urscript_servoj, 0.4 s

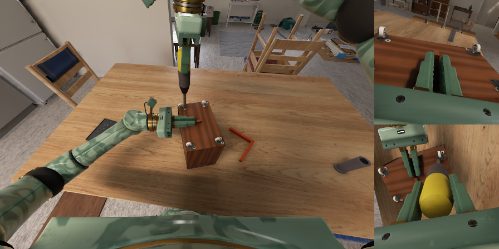R joints 121 7 -93 70 -104 114 -71, 514 11 370, -2 10 -100, 99 13 -1, 37. L joints 38 34 -50 104 -69 45 -89, 439 -16 194, 5 -100 -3, -100 -5 0, 10. Torso joints 297. Base. Head 0 54. Camera 155 0 563, 59 0 -81, 0 -100 0
servoj([2.1060, 0.1242, -1.6211, 1.2215, -1.8139, 1.9899, -1.2450]) # right
rq_move(169) # right
servoj([0.6681, 0.5940, -0.8784, 1.8118, -1.1989, 0.7826, -1.5568]) # left
rq_move(232) # left
set_torso([0.297])
set_base([0.000, 0.000, 0.0000])
set_head([0.0004, 0.9412])

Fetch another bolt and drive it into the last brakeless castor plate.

servoj([2.1066, 0.1240, -1.6175, 1.2416, -1.8167, 1.9837, -1.2229]) # right
rq_move(255) # right
servoj([0.6672, 0.5944, -0.8783, 1.8121, -1.1985, 0.7832, -1.5571]) # left
set_base([0.000, 0.000, -0.0002])
set_head([0.0002, 0.9394])
